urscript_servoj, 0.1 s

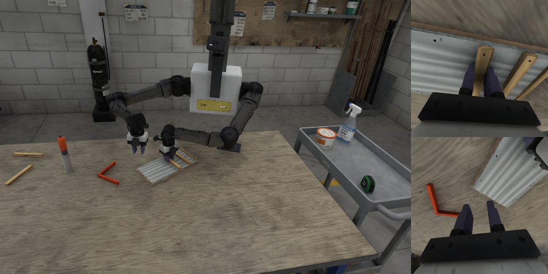R joints 63 66 -61 111 82 -98 42, 466 -369 138, 0 0 -100, 0 100 0, 31. L joints 65 -17 -87 77 65 -94 139, 374 -229 31, 0 0 -100, -73 68 0, 21. Torso joints 241. Base. Camera 1576 2 969, -84 -2 -54, -7 100 6
servoj([1.0954, 1.1497, -1.0574, 1.9459, 1.4260, -1.7041, 0.7357]) # right
rq_move(172) # right
servoj([1.1412, -0.2911, -1.5245, 1.3424, 1.1292, -1.6457, 2.4260]) # left
rq_move(197) # left
set_torso([0.241])
set_base([0.000, 0.000, 0.0000])

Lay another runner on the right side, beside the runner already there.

servoj([1.1333, -0.2917, -1.5302, 1.3334, 1.1221, -1.6369, 2.4210]) # left
rq_move(255) # left
set_base([0.000, 0.000, -0.0002])
